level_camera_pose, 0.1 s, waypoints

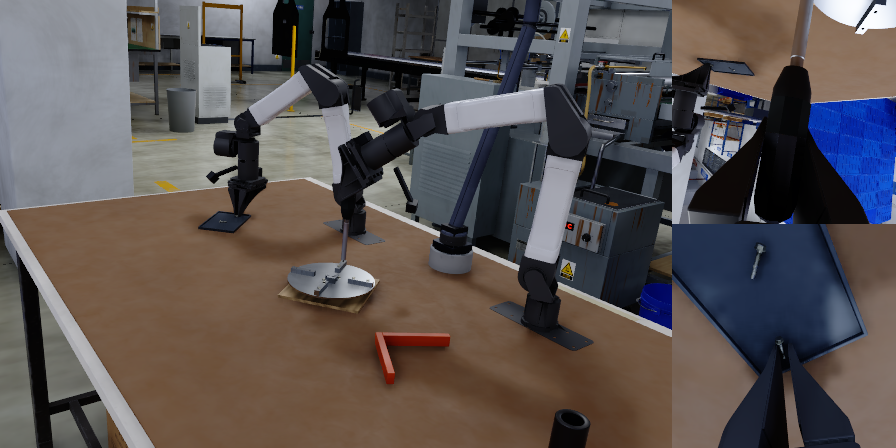R -239 516 1621, 0 100 1, -88 -1 48, 9. L 43 349 1256, -73 59 33, -42 -1 -91, 29. Camera 531, 2 31 95, 100 -6 0
R440629655500600501412499548009 L511587564427559533458499409029

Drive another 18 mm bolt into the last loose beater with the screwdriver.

R440629655500600501412500547009 L511587564427560533459499409019
